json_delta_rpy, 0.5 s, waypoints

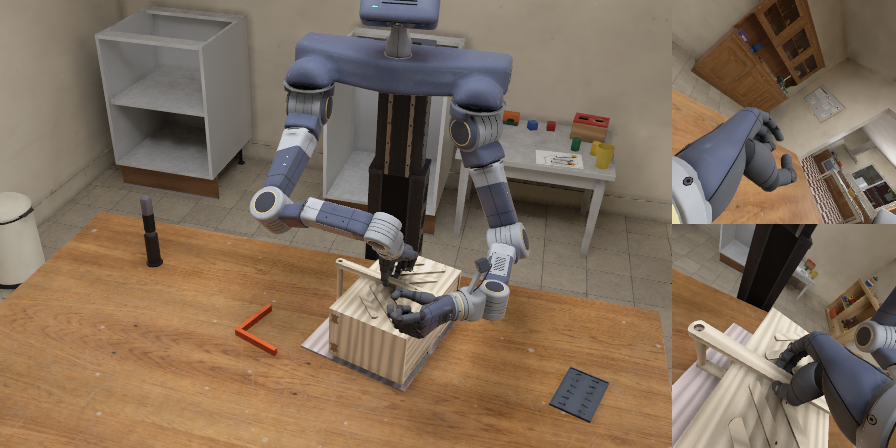R 299 67 183, -2 -7 -100, -97 26 0, 18, tips 14 29 124, 24 61 125, 5 61 125, -10 42 56, -22 42 51. L 564 113 320, 0 -100 9, -100 0 0, 12, tips 17 -28 107, 17 -66 107, 7 -43 74, -10 -40 66, -21 -39 60. Base. Camera 1700 318 1230, -81 -23 -53, -28 96 2

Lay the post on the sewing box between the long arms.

{"right": {"position": {"x": 0.0, "y": 0.0, "z": -4.0}, "rotation": {"roll": 0.3, "pitch": -0.1, "yaw": 0.5}, "grip": 0.03, "thumb": {"thumb_x": 2.4, "thumb_y": 20.2, "thumb_z": -6.1}, "index": {"index_x": -0.9, "index_y": -9.2, "index_z": -3.3}, "middle": {"middle_x": 0.2, "middle_y": -9.7, "middle_z": -3.8}, "ring": {"ring_x": -0.1, "ring_y": -0.3, "ring_z": 0.2}, "little": {"little_x": 0.3, "little_y": 0.0, "little_z": -0.1}}, "left": {"position": {"x": 0.4, "y": -0.2, "z": -0.9}, "rotation": {"roll": 0.1, "pitch": 0.0, "yaw": -0.2}, "grip": 0.12, "thumb": {"thumb_x": 0.0, "thumb_y": 0.6, "thumb_z": -0.1}, "index": {"index_x": 0.0, "index_y": 0.1, "index_z": 0.0}, "middle": {"middle_x": 0.0, "middle_y": -0.2, "middle_z": -0.3}, "ring": {"ring_x": -0.1, "ring_y": -0.7, "ring_z": -0.1}, "little": {"little_x": -0.2, "little_y": 0.2, "little_z": 0.1}}, "base": {"forward": 0.2, "left": -0.5, "turn_left": 0.0}}
